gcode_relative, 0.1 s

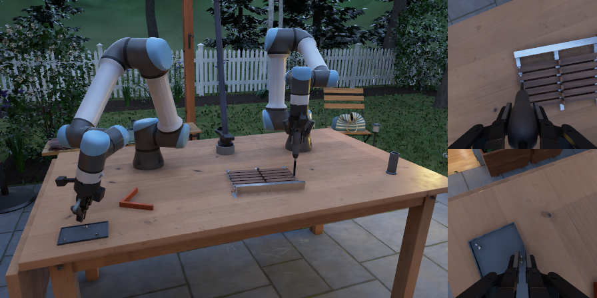R 576 -694 55, -23 -26 -94, -90 43 10, 8. L 435 174 193, 3 -1 -100, -33 -94 0, 34. Camera 1639 -570 612, -90 31 -32, 32 95 1

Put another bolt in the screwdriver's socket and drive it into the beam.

T1 G91 G1 X0.0 Y0.0 Z0.0 A0.0 B0.0 C0.0 S9.7
T2 G91 G1 X0.0 Y0.0 Z-0.9 A0.0 B0.0 C0.0 S24.4
